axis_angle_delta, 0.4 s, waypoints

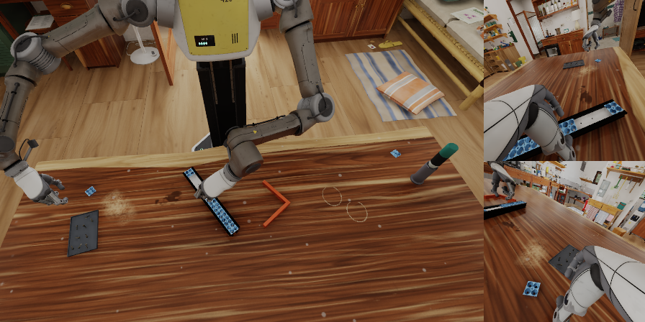R 497 -610 65, -15 24 -96, 90 44 -3, 24, tips 15 23 122, 17 79 123, 7 47 80, -11 44 71. L 545 -85 74, -28 -18 -94, -54 84 0, 24, tips 15 -23 122, 17 -79 124, 7 -47 80, -11 -44 71. Base. Camera 975 4 869, -56 4 -83, 10 99 -2

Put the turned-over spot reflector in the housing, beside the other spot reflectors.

right position: -4.4 1.8 -2.4; rotation: 0.50 0.13 0.86 9.6; gripper: 2.4; thumb: 0.0 0.0 0.0; middle: 0.0 0.0 -0.1; ring: 0.0 0.0 0.0
left position: 0.0 0.0 0.0; gripper: 2.4; thumb: -0.1 0.0 0.0; index: 0.0 0.0 0.0; middle: 0.0 0.0 -0.1; ring: 0.0 0.0 0.0
base: 0.0 0.0 0.0
